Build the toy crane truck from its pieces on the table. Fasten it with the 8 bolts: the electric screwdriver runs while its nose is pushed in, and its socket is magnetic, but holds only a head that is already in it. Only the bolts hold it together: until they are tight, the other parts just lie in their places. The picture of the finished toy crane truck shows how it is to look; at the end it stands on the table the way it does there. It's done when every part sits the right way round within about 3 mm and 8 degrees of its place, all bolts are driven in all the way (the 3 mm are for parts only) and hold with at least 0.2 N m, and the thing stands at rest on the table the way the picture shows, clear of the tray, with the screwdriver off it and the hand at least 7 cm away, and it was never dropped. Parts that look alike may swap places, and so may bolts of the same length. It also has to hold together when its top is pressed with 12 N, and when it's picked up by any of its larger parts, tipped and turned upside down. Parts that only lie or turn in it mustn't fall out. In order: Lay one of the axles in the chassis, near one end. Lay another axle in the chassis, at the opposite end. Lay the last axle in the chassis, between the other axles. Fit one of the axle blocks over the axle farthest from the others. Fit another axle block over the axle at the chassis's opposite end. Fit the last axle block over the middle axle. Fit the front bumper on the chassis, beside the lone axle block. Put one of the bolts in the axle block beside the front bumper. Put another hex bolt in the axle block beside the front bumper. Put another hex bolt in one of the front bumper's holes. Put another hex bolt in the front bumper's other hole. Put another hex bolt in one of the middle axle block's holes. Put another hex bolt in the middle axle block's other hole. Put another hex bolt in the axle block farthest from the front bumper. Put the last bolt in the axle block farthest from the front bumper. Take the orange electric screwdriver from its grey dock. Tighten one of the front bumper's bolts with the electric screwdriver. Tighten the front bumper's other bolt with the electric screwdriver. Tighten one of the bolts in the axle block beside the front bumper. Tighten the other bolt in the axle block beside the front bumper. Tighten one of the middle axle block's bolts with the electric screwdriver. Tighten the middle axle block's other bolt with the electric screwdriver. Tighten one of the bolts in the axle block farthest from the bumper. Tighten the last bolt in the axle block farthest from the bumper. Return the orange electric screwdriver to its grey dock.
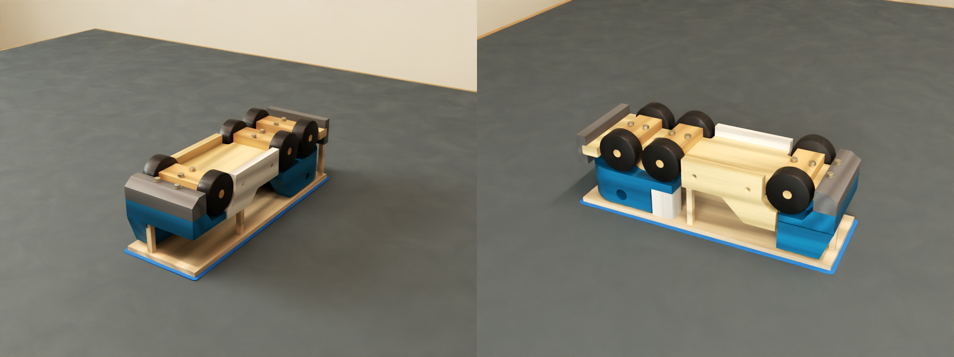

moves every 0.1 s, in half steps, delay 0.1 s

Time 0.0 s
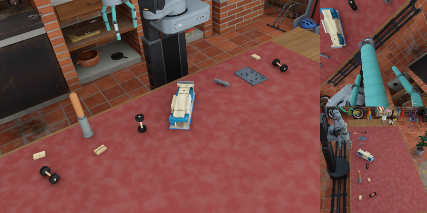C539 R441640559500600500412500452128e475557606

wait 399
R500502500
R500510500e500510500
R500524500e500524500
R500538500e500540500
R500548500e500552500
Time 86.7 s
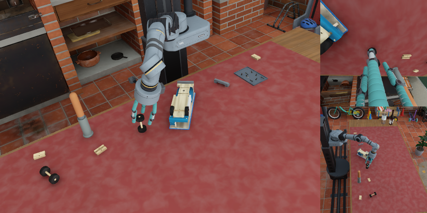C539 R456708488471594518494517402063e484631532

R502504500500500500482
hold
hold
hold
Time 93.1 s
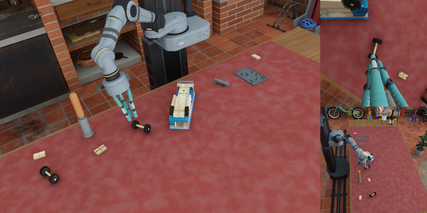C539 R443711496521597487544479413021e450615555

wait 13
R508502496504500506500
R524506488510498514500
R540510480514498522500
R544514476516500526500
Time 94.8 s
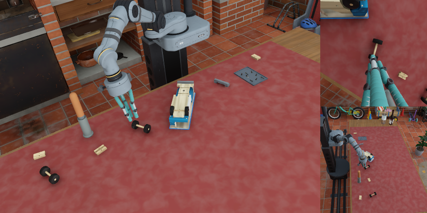C539 R445711495516598490546484413021e453616553

R536514480512500522500
R522518488508500514500
R508522496504500508500
R502530500
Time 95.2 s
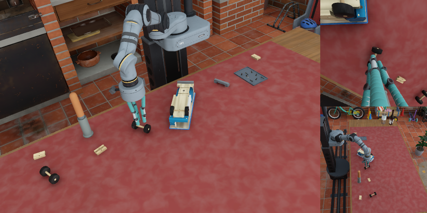C539 R453715491501600499547499412021e465619545

R502530500
R500524500
R498514500
R498506500
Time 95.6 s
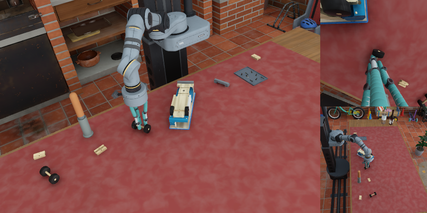C539 R453721491500600500547500412021e465622543

hold
hold
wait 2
R500502500
R500502500500500500497
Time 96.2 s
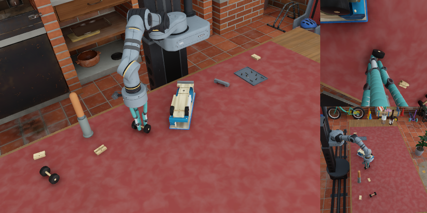C539 R453722491500600500547500412021e465622543

R500500500
R500500498
R496500492
R494500488
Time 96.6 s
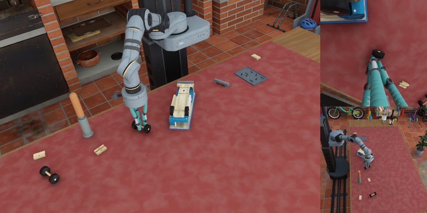C539 R453722491500600500547500412018e465622543

R492500484
R488500480
R486502480
R488500480
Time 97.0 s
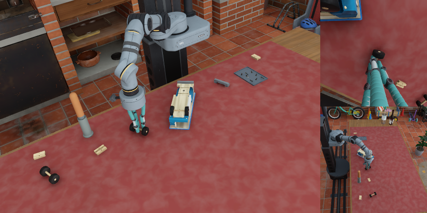C539 R450722487500600500547500412018e465626541

R490500482
R492500488
R496500494
hold
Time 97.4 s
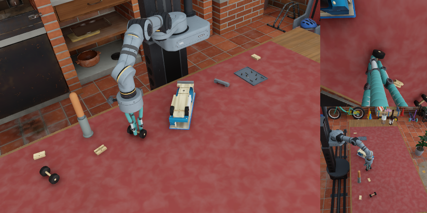C539 R448722484500600500547500412018e464631538

hold
hold
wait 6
R500500500500500500492
hold
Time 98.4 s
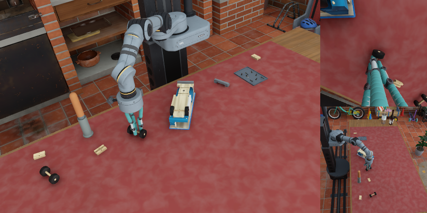C539 R448722484500600500547500412018e464631538

hold
hold
R500500500500500500495
R500500500500500500504
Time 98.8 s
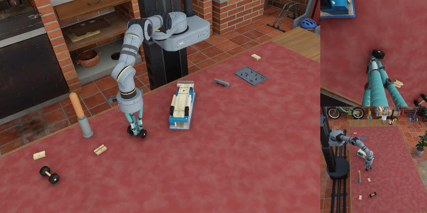C539 R448722484500600500547500412014e464631538

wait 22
R502488500
R504464502
R520444504500498500500
R548436508500494500500
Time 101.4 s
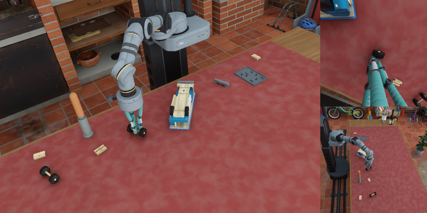C539 R449718484500600500547500412014e464629539

R572436510502492500500
R580438512502492500500
R582438514502490500500
R584438516502490500500
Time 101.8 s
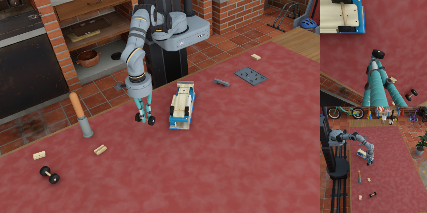C539 R462704486500600499552499414014e473617543

R586442520502492500500
R588448526502492500500e542464528
R586454536502490498500
R580460552502488498500
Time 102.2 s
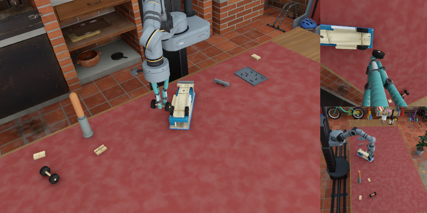C539 R481691490499600499558500418014e483608549

R572472568502488498500
R560492582502488500500
R544510590502488500500
R532524594502488498500
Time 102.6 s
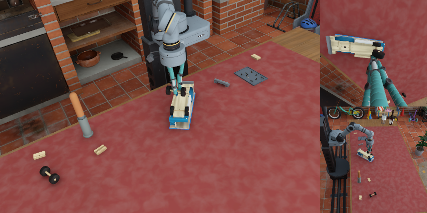C539 R497686504499600499565500424014e489597561

R524530596502490498500
R522532598502490498500
R522534596502490500500
R518538586502492500500
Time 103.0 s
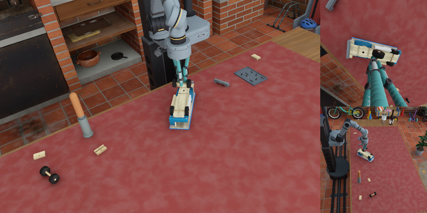C539 R503692525500600499571499430014e489590576

R512540566504494500500
R506542534
R502534510502498498500
R500518500
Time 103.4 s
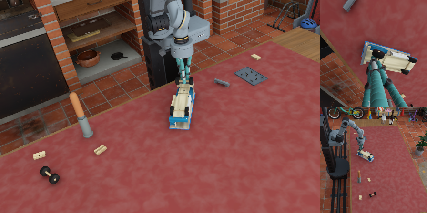C539 R506701539499600500574500433014e490588580

hold
hold
hold
hold
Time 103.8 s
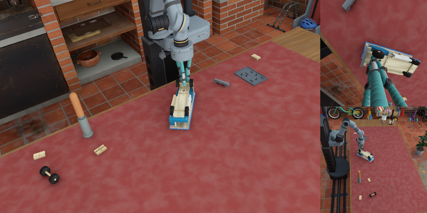C539 R506703539500600500575500433014e490589579

hold
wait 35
R498502500
R494504500
R494504500
